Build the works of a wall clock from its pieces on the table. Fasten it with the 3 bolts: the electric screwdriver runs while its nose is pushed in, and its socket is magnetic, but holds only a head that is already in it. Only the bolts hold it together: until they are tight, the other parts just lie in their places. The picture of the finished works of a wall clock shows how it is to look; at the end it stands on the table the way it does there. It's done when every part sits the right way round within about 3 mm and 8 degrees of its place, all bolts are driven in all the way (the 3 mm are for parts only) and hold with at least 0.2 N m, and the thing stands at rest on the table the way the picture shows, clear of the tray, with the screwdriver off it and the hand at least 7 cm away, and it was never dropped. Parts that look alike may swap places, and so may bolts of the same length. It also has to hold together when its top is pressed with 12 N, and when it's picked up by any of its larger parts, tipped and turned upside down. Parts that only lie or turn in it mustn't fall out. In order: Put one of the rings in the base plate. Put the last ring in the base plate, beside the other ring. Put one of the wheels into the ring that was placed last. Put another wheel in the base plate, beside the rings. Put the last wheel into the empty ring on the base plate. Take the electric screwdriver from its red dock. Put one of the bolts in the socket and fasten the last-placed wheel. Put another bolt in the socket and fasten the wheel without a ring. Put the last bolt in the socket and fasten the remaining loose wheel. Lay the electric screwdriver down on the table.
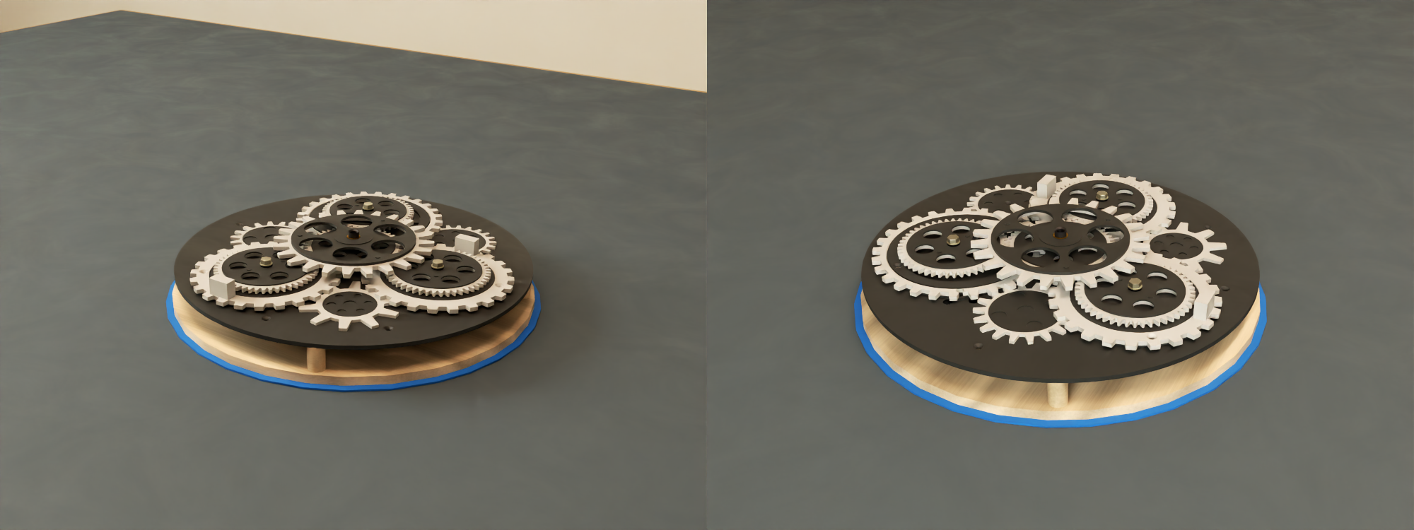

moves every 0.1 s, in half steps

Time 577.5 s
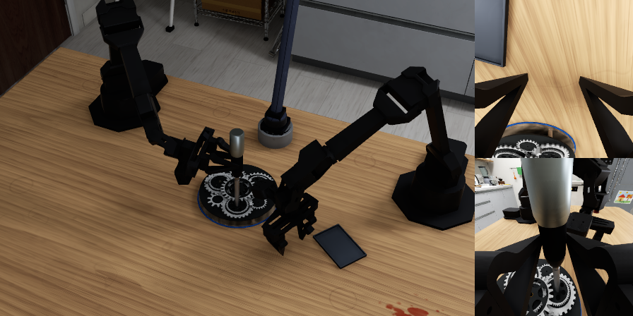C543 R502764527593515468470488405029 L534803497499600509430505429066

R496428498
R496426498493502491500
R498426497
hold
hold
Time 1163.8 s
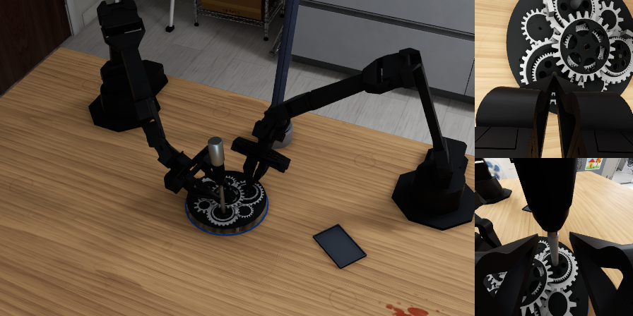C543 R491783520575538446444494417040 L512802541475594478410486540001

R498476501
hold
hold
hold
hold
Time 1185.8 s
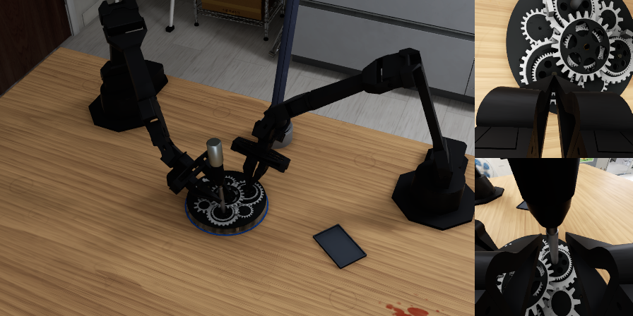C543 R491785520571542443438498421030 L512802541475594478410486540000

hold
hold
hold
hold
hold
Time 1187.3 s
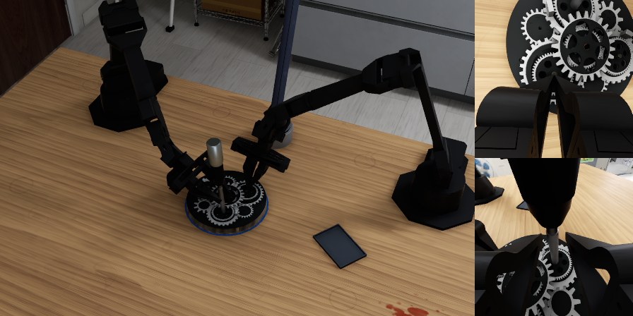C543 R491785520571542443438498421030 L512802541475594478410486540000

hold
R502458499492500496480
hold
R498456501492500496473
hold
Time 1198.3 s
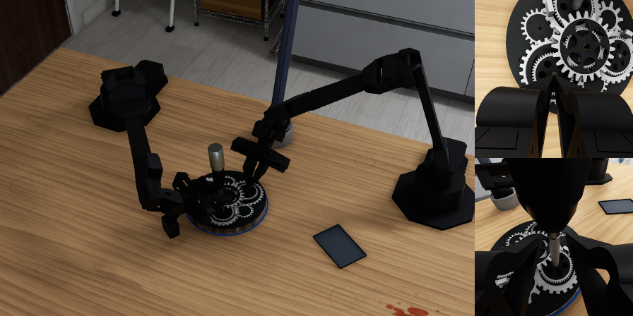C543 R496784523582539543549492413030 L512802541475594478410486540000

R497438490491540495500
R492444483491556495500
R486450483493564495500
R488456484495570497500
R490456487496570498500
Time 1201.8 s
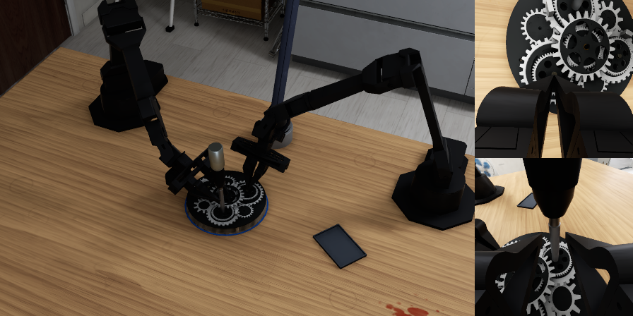C543 R491786520571544445439501421030 L512802541475594478410486540000

hold
hold
hold
hold
hold
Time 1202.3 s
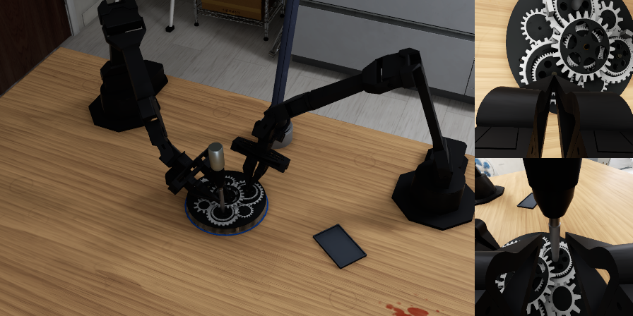C543 R491786520571544445439501421030 L511802541475594478410486540000

hold
hold
hold
hold
hold
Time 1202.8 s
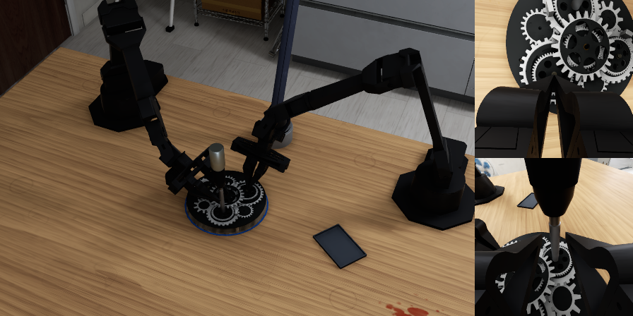C543 R491786520571544445439501421030 L511802541475594478410486540000

hold
hold
hold
hold
hold
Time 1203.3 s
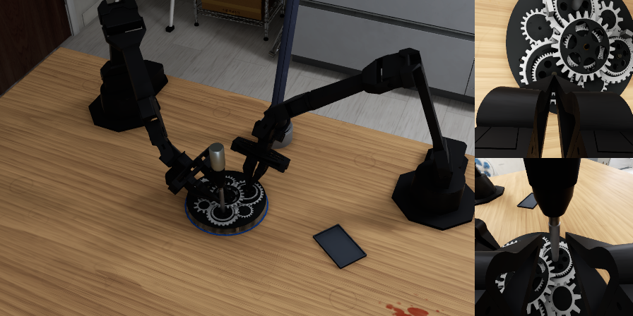C543 R491786520571544445439501421030 L511802541475594478410486540000

hold
hold
hold
hold
hold
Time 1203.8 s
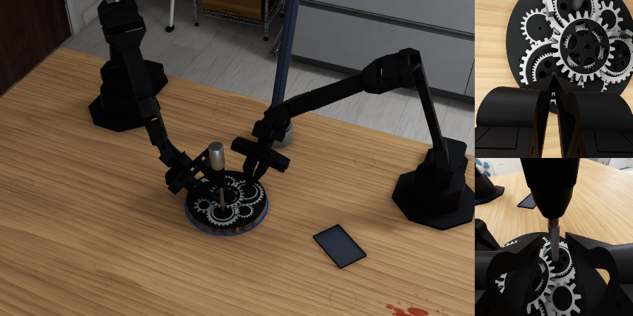C543 R491786520571544445439501421030 L511802541475594478410486540000

hold
hold
R503458498493500498470
hold
R502456499492500496500
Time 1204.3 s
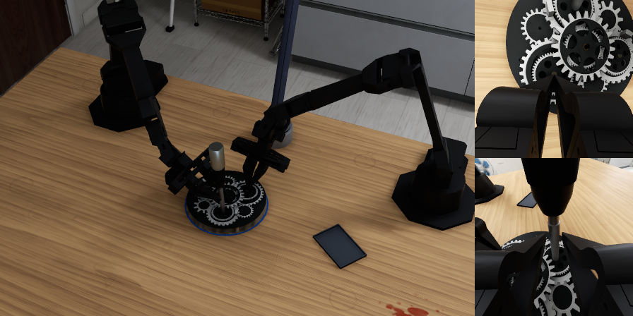C543 R491786520571545445439501421017 L511802541475594478410486540000

hold
hold
hold
hold
hold
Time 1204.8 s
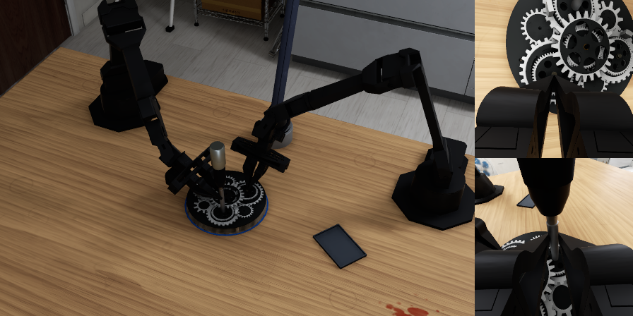C543 R491786520571545445438501421011 L511802541475594478410486540000

hold
hold
hold
hold
hold
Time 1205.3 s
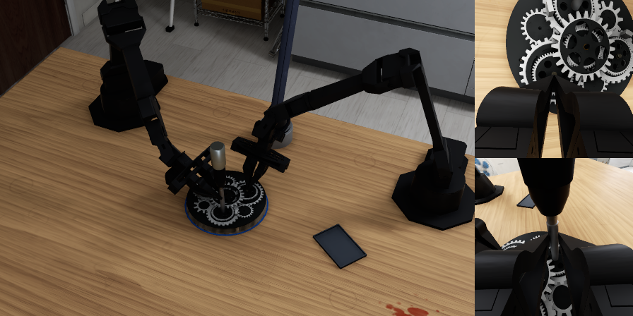C543 R490786520571545445438501421011 L511802541475594478410486540000

hold
hold
hold
hold
hold
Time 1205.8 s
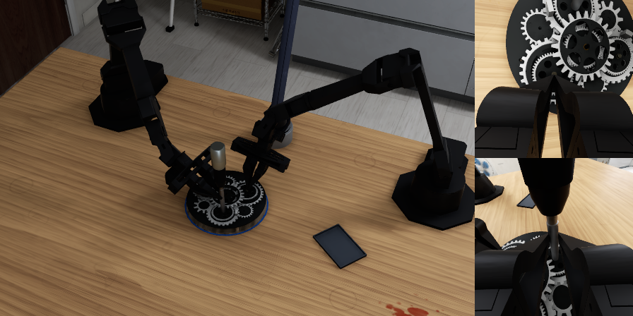C543 R490786520571545445438501421011 L511802541475594478410486540000

hold
hold
hold
hold
R503460495
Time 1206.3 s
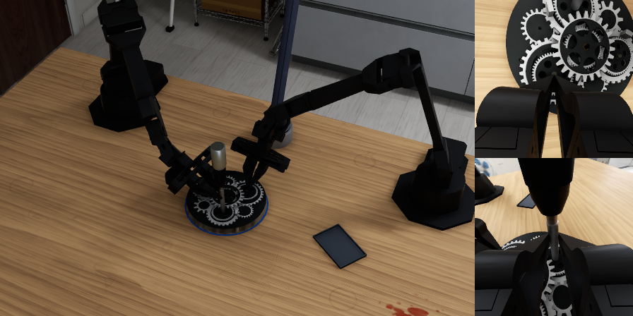C543 R490786520571544445438501421011 L511802541475594478410486540000

R505464493492498496500
R507474492495494497500
R507482492496492498500
R508484491496490498500
R505484491496488498500
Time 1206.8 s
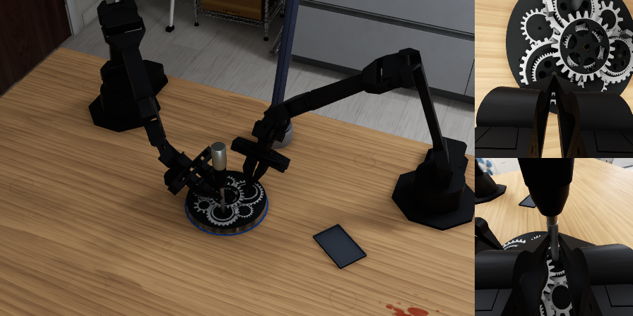C543 R491786520572545448441501419011 L511802541475594478410486540000

R505484491496486498500
R505484491495486497500
R505484491495486497500
R505484491493486498500
R505484491494486499500
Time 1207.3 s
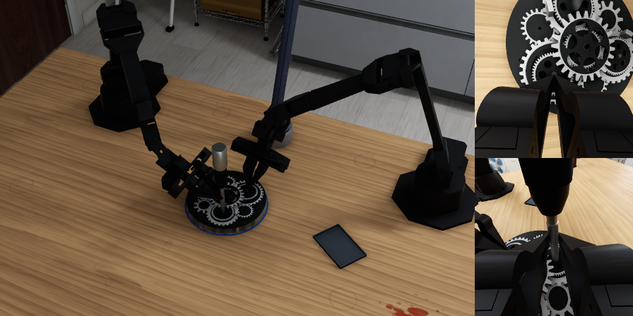C543 R491785520577544454448501414011 L511802541475594478410486540000

R507484492494486499500
R505484493494486499500
R505484493493486498500
R505484493493486498500
R505484493495486497500
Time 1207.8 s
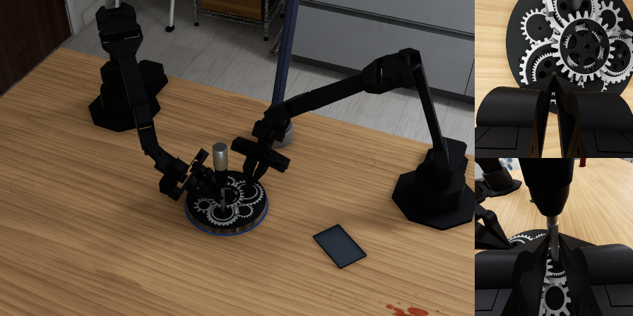C543 R491785520581544460455501411011 L511802541475594478410486540000

R505486493496486498500
R505486493496486498500
R505486493494486499500
R505486493494486499500
R505486493494486499500
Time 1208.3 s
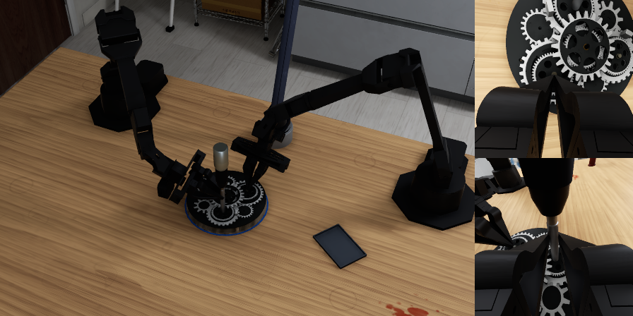C543 R492785520584543468464500407011 L511802541475594478410486540000

R505486493494486499500
R505486493493486498500
R503484495495486497500
R503484495495486497500
R503484495494488499500
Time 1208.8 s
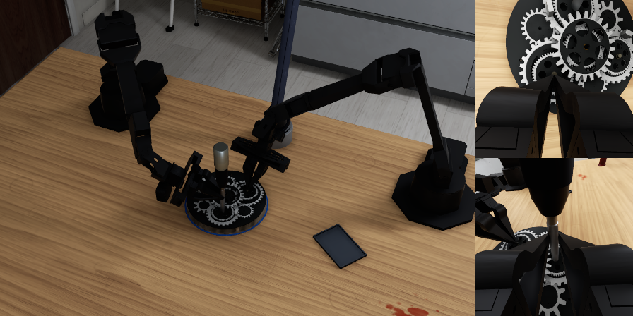C543 R492785520587543475472500404011 L511802541475594478410486540000

R505484493494488499500
R505484493494486499500
R505484493496486498500
R505484493495486497500
R505484493493486498500
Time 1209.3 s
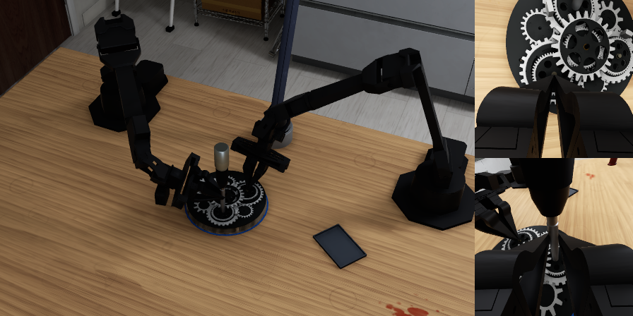C543 R492785520589543482480500402011 L511802541475594478410486540000

R505484493493486498500
R505484493493486498500
R505484493493486498500
R503484495494486499500
R503486495494486499500
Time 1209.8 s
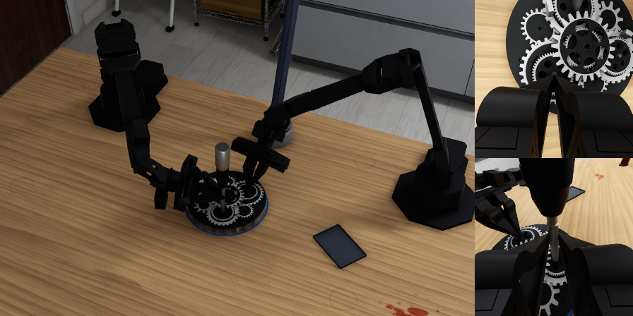C543 R493784520590543490489499401011 L511802541475594478410486540000

R503486495493488498500
R503486495495488497500
R503486495495486497500
R503484495493486498500
R503486495494486499500
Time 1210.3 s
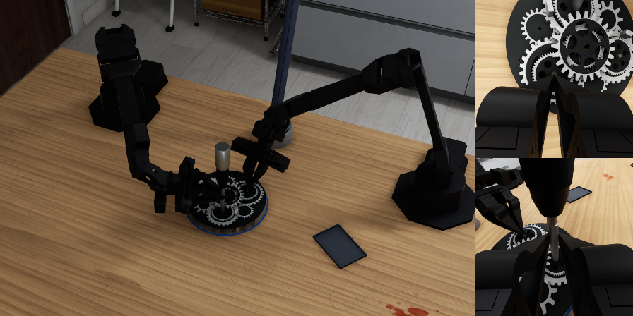C543 R493784520591542497497499400011 L511802541475594478410486540000

R503486495494486499500
R503486495496486498500
R503486495495486497500
R503486495493486498500
R503486495493486498500
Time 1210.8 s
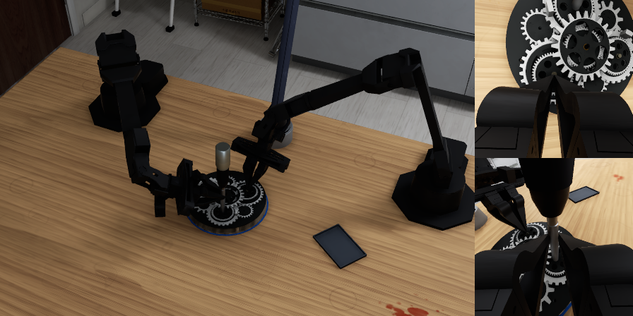C543 R493784521591542505507498400011 L511802541475594478410486540000

R502486493493488498500
R502486493493488498500
R502486493493488498500
R502486493493486498500
R502486493493486498500
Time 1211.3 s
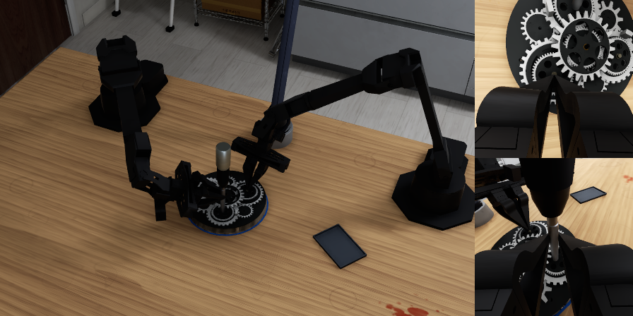C543 R493784521590542513515498401011 L511802541475594478410486540000

R502486493493486498500
R502486496493486498500
R502486496493486498500
R503486498493486498500
R505486496495486497500
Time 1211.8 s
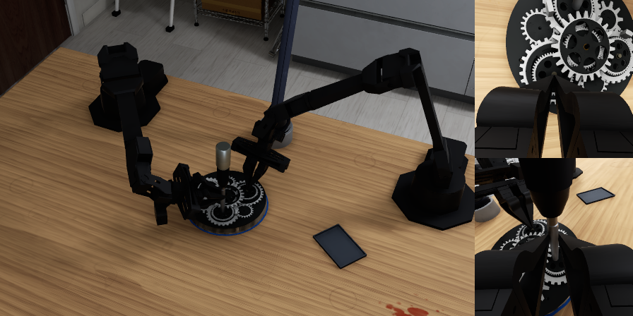C543 R493784521588542520524497403011 L511802541475594478410486540000

R506486498495486497500
R506486498495486497500
R506486498493486498500
R506486498493486498500
R506486498493486498500
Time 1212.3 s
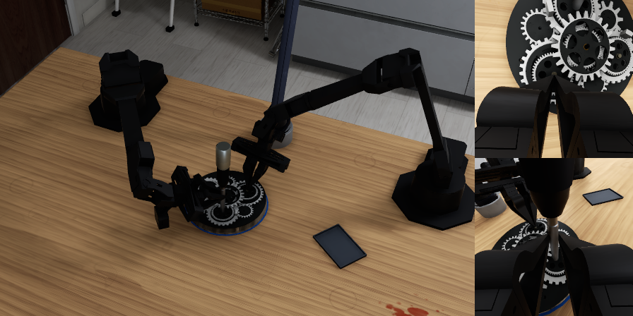C543 R493784521586542528532496405011 L511802541475594478410486540000

R506486498493486498500
R506486498493486498500
R507486499495486497500
R506486498495486497500
R506486498495486497500
